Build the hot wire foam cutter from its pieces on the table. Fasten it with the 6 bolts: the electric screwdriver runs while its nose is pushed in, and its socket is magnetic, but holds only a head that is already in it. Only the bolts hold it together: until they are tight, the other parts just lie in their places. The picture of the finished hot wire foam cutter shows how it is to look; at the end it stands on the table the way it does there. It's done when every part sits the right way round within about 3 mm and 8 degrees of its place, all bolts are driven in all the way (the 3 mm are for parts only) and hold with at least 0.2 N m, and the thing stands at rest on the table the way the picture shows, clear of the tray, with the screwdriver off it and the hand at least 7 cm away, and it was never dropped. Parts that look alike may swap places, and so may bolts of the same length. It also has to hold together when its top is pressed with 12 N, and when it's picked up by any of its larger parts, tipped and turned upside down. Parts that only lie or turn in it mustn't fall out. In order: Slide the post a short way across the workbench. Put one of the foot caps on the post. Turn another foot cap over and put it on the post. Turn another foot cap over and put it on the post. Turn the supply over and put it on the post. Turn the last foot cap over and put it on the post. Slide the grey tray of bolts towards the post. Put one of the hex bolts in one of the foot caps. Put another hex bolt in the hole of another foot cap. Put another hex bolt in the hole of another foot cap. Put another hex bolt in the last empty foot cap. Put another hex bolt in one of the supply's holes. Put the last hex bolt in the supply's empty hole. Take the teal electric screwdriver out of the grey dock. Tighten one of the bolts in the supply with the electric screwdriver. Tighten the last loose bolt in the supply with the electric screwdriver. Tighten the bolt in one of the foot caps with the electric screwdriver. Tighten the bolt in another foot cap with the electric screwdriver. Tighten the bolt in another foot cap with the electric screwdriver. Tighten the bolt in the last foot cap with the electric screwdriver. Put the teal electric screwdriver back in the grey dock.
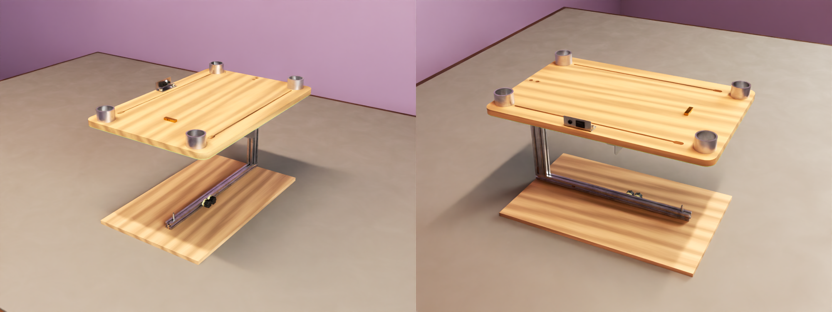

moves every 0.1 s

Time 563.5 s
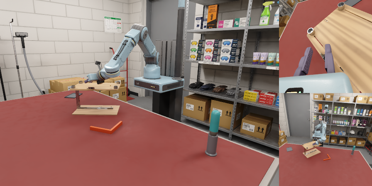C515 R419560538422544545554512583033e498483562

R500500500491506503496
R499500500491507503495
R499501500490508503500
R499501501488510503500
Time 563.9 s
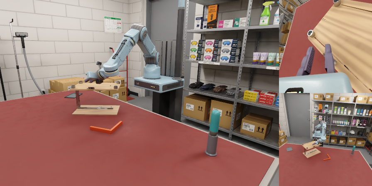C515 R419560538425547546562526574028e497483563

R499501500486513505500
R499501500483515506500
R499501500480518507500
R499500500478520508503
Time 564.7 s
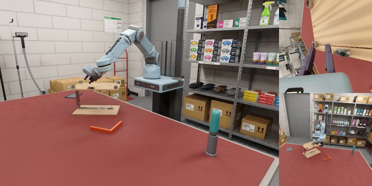C515 R418561538441561553572569502024e492485564

R499501500480523509500
R499501500480523509500
R498502501481524509500
R499501500481524509500
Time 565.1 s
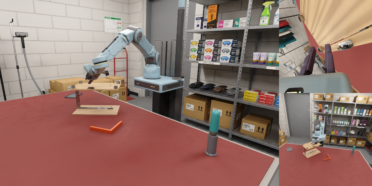C515 R417562538451569553554572457024e489486564

R499501500482525509500
R499501500483525509503
R499502500484525509500
R500502499484526509497
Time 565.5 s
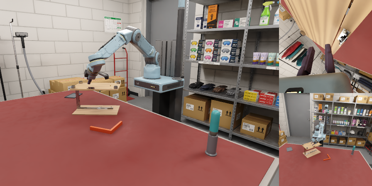C515 R417563538459575552526564428027e487487565

R500502499484526509500
R499502499484527509497
R499502499485527509500
R499502500486527508500
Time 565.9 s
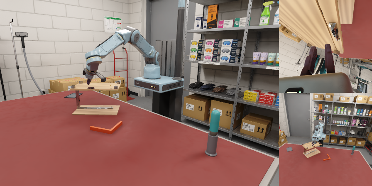C515 R417564537469582548479543412021e485487566

R499501500487528508500
R499501499487528508500
R499502498487528507500
R499501499487529507503
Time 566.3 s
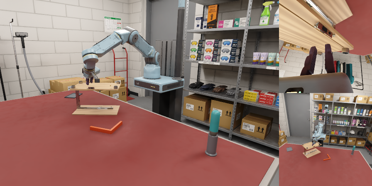C515 R416564537479588543439522424021e483488567

R499501499488529507500
R499501499489529507496
R498501499490529506500
R498501499490529505500
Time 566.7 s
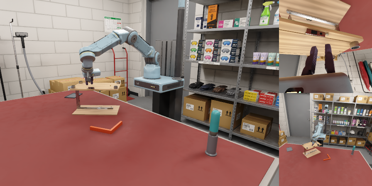C515 R416565537487592536410504456020e481488567

R499501499490530505500
R499501499490530505500
R499501498491530505500
R499501498492531504500
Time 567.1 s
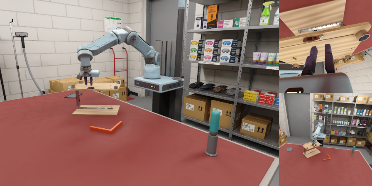C515 R415565536494596527400493500020e480488568

R499502498492531503500
R498502499492531503500
R498501499492531502500
R498501498492531502500
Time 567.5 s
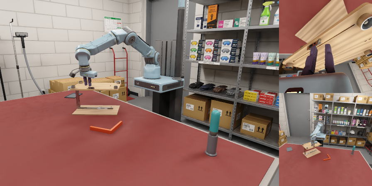C515 R415566535501599517412493547020e479488568

R497501499493531501500
R499501498494527500500
R499500499497515500500
hold
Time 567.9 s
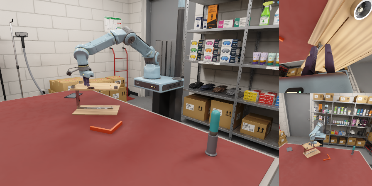C515 R414566535504599510431496572020e479488569

hold
hold
R500500500500500500500
R500501500499508500500
R499501499497517500500
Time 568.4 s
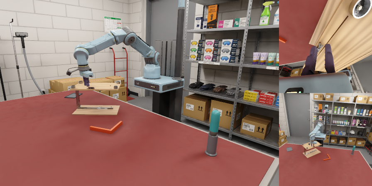C515 R414566535505600508437497578020e479488569

R498501499496519500500
R498501499497514499500
R499501499498508499500
hold
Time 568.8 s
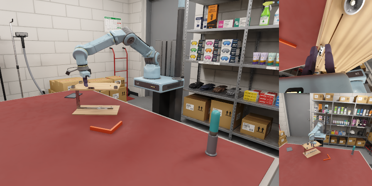C515 R413566534507600503452500588020e478489569

R500500500
hold
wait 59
R500500500500500500495
R501502499
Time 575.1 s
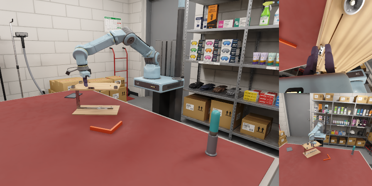C515 R413566534507600503452500588015e478489569

R502504497500499500493
R503505496
R503505496
R502503497
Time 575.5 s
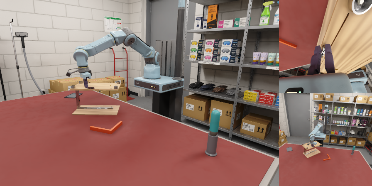C515 R415569533507600503451500587011e478490568

R501501498
hold
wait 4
R500501500
R500504500
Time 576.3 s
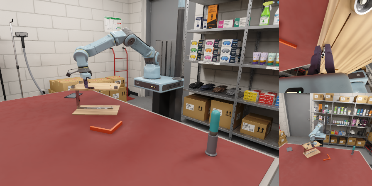C515 R415569532506600503451500587010e479490568

R500506500
R499505500
hold
hold
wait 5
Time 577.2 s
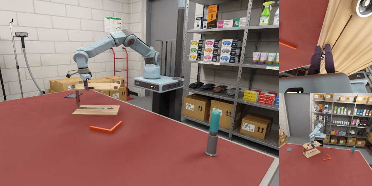C515 R414571532507600503451500587011e478491568

R500500500500500500503
hold
R500500500500500500495
hold
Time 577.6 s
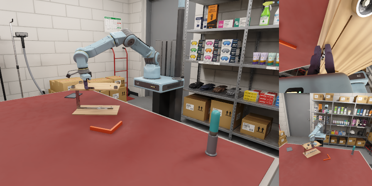C515 R414571532506600503451500587007e478491568

hold
hold
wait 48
R500495500
R501489500
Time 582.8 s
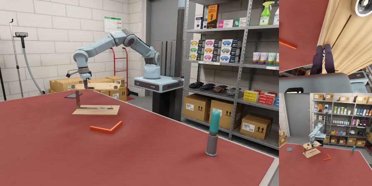C515 R414569532507600503451500587007e478491568

R501486500500499500500
R500486500501497500500
R500490499502492500500
R501495499502488500500
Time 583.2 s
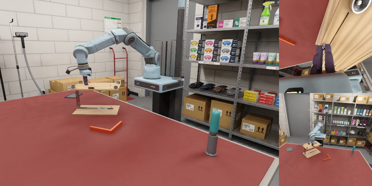C515 R415564532506600505444499583007e479489569

R502497499503482499500
R503497500505476499500
R503497500505472499500
R503497499506470498500
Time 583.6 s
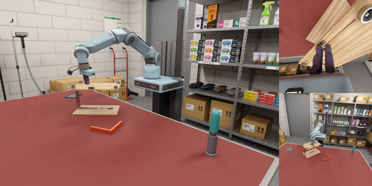C515 R416563532504599514418496557007e479489569

R502497499507469497500
R503498499507469497500
R503497500507469496500
R503497500507470496500
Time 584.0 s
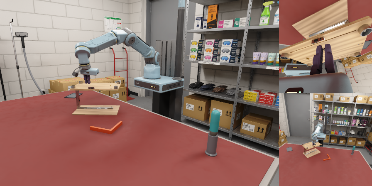C515 R417561532500597525401497513007e479490568

R502498500507470495500
R503497500508470494500
R503497500509470494500
R502498499509470494500
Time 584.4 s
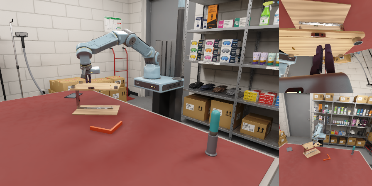C515 R418560532495593535406507468007e479492567

R502498499509470493500
R502498500510471492500
R502497500510472492500
R502498500510472491500
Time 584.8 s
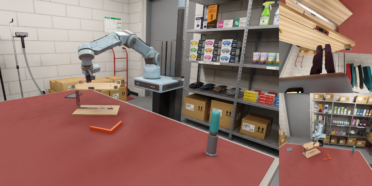C515 R419559531489589543426522436007e480493566

R502498500511472490500
R502498499512472490500
R502498499512472490500
R502498499512473490500
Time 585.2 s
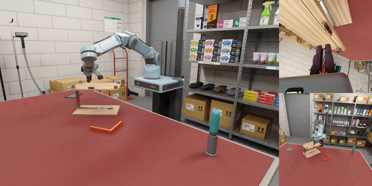C515 R420558531481583553468545417007e482496564

R502497499512475490500
R502497499512477490500
R502498500511479490500
R501499500511480491500
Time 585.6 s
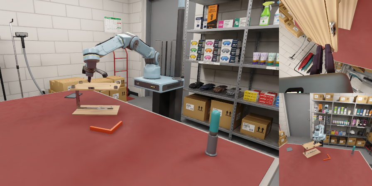C515 R421557531474577559505561421007e483497562

R501499499511482492500
R501498499510483492500
R501498499510484491500
R502499499510484491500
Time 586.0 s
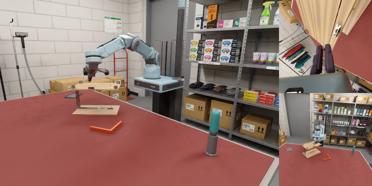C515 R421556531469571563532570436007e485498561

R501500499510484492500
R501499500510485492500
R501499500510487492500
R502500499510487492500
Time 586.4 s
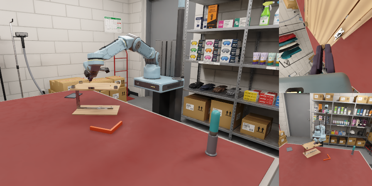C515 R421556530464567565551572454007e487499560

R502500499510487493500
R501499499510487493500
R500500499510488492500
R501500500510489492500
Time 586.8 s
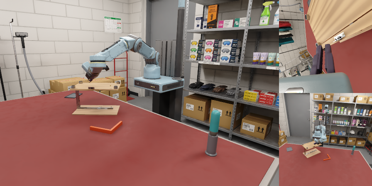C515 R422556530458561567568570479007e489500559

R501500500510489493500
R502500499510489493500
R501500498510489493500
R501500499510490493500
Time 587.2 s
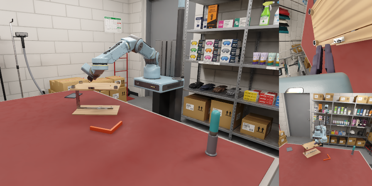C515 R423556529453556569578563501007e491501558

R501500499510490493500
R501500499510490492500
R501500499510490492500
R501501499511490493500
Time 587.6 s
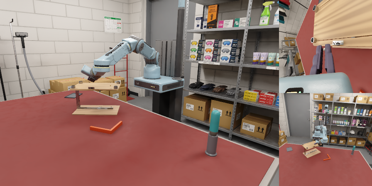C515 R423556529449551570583552522007e492502557

R502502499511490493500
R502501499511491492500
R501501499512491492500
R501502499512490492500
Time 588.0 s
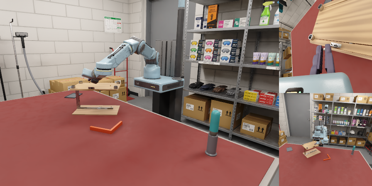C515 R424557529445545571583536542007e494503556

R502503499513490492500
R502503499514490491500
R502506498515489490500
R503507498515489490500
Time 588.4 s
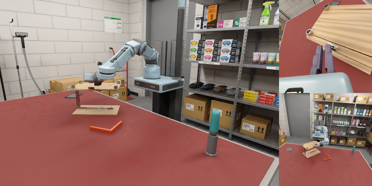C515 R424559528440538570579513560007e496505554

R503509498513492492500
R503511499509495495500
R502508499505497497500
R501502500
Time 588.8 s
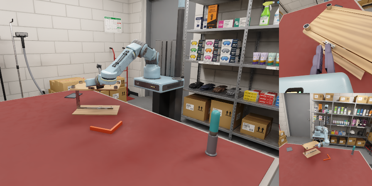C515 R426562528438535570575500567007e497508553

hold
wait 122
R499500501
R496500504
R492500508
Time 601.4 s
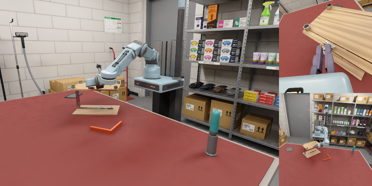C515 R425562528438535570575500567007e497508553

R488500512
R486501514
R488503512
R492506508
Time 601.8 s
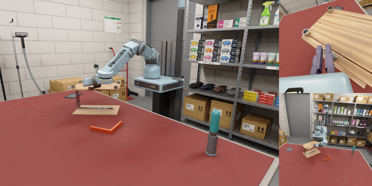C515 R419563534438535570575500567007e494505555

R496508504
R498508502
hold
R500501500
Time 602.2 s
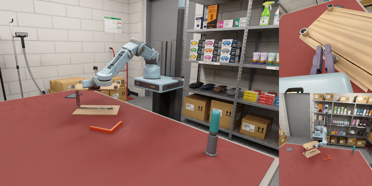C515 R418566535438535570575500567007e493506555

hold
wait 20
R500501501499500499500
hold
hold
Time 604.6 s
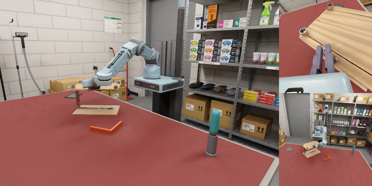C515 R418566535438536570575500567007e493506555

hold
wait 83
R500500500499500501500
R500500500499500502500
hold
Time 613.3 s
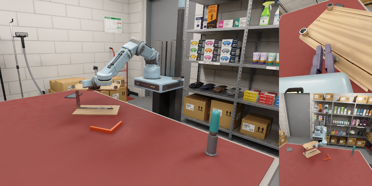C515 R418566535437536569575502567007e493506555

hold
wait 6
R500500500501500501500
hold
hold
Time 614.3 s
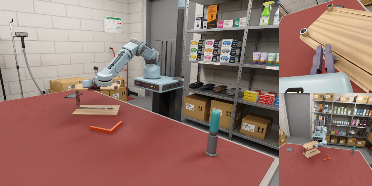C515 R418566535437534570575502567007e493506555

hold
hold
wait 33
R500500500500500500505
hold
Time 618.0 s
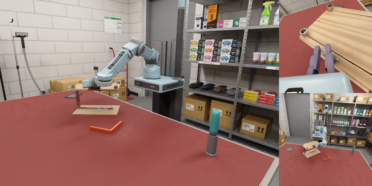C515 R418566535437534570575502567012e493506555

hold
hold
hold
hold
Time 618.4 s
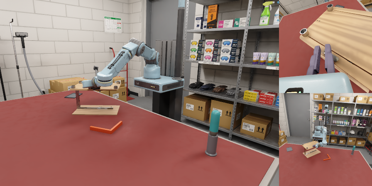C515 R418566535437534570575502567012e493506555

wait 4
R500499500
R500497500500500500508
R501495501
R503494503500500500518
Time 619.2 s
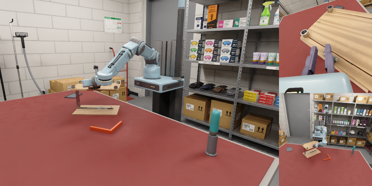C515 R419564536437534570575502567023e494505555

R505495505
R506496506
R505498505
hold
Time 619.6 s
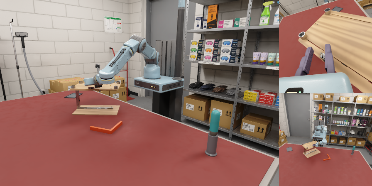C515 R421563538437534570575502567030e495501556

hold
hold
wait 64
R501499500500500500505
R505495498500499499500
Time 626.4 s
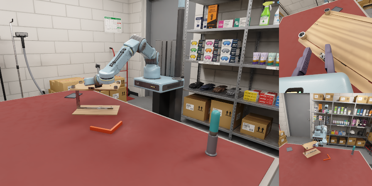C515 R421563538437534570574502567035e496501556

R511491495500499498503
R520488490499497496500
R528487486498494493507
R537485482498492490500
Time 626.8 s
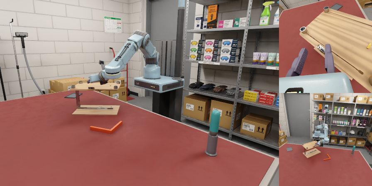C515 R431557533435541565570497572045e501494556

R543487478498490488504
R547492475497488486500
R548495476497487485505
R547495477497486485500
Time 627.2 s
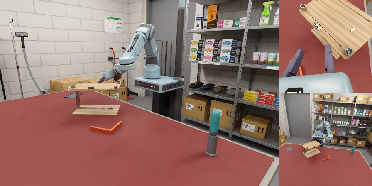C515 R451554522435557550554487584055e510482559

R547496477496485485505
R547498477496486486500
R547500476496486486504
R548501475495485486500
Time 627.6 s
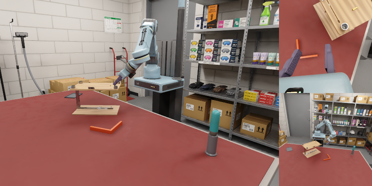C515 R472553511440573532531484594063e515475563

R548501476495485486503
R549501477495485487500
R549502476495485487500
R549503476495486488500
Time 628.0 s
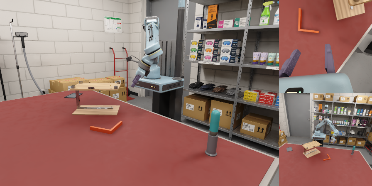C515 R493554501450585513505488599066e519471565

R548505475494486489500
R549506475494486489500
R547507477495488490500
R540507480496491492500
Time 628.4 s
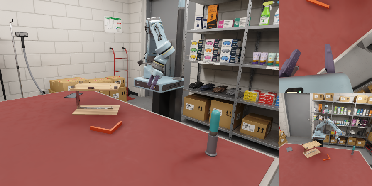C515 R511556491461592499486496599066e522472564

R534507485497494494500
R524505490498496497500
R515505494499498499500
hold
